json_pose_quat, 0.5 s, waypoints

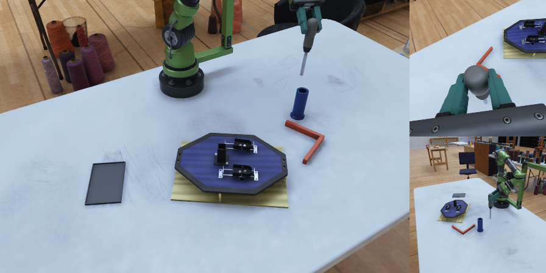R 302 303 284, 75 -31 -59, -38 -92 0, 34. Camera 1015 -469 768, -64 36 -68, 49 87 -1
{"arm": {"position": [0.302, 0.303, 0.284], "rotation": [0.086, 0.875, -0.174, 0.443], "gripper": 0.034}}

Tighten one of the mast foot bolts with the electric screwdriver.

{"arm": {"position": [0.352, 0.126, 0.297], "rotation": [0.161, 0.826, -0.333, 0.426], "gripper": 0.000}}
